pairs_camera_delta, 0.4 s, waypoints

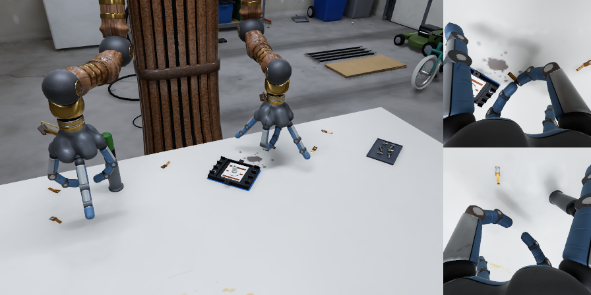R -366 98 954, -1 83 56, 93 -19 30, 33, tips 0 -27 163, 145 0 158, 0 26 163, -143 0 160. L 175 -3 1250, -1 83 56, 50 -48 72, 8, tips 0 14 162, 132 0 169, 0 -13 161, -134 0 168. Base. Camera 745, 1 -83 -56

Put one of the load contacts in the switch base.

R: position x=+0 y=+0 z=+0 grip=+1 thumb thumb_x=+0 thumb_y=+0 thumb_z=+0 index index_x=+0 index_y=+0 index_z=+0 middle middle_x=+0 middle_y=+0 middle_z=+0 ring ring_x=-4 ring_y=+0 ring_z=-4 | L: position x=-59 y=+35 z=-62 rotation rx=+0.2 ry=-3.1 rz=-2.3 grip=-2 thumb thumb_x=+0 thumb_y=-1 thumb_z=+0 index index_x=+5 index_y=+0 index_z=-4 middle middle_x=+0 middle_y=+2 middle_z=+0 ring ring_x=-4 ring_y=+0 ring_z=-3 | base forward=+0 left=+0 turn_left=+0.0
